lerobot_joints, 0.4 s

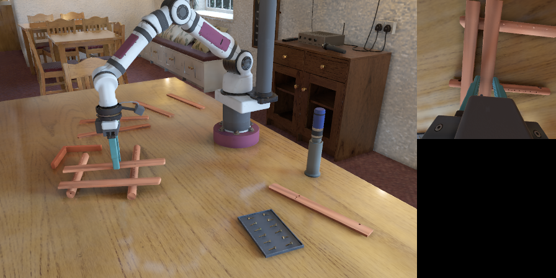R joints -11 49 81 -15 59 15, 467 90 65, -1 1 -100, -34 -94 0, 29. Camera 664 1038 550, -43 -81 -41, -88 47 -1
{"j1.pos": -10.6, "j2.pos": 48.6, "j3.pos": 81.5, "j4.pos": -15.0, "j5.pos": 59.0, "j6.pos": 14.6, "grip.pos": 36}

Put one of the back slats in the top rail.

{"j1.pos": -9.0, "j2.pos": 50.5, "j3.pos": 81.5, "j4.pos": -15.0, "j5.pos": 56.7, "j6.pos": 15.4, "grip.pos": 0}
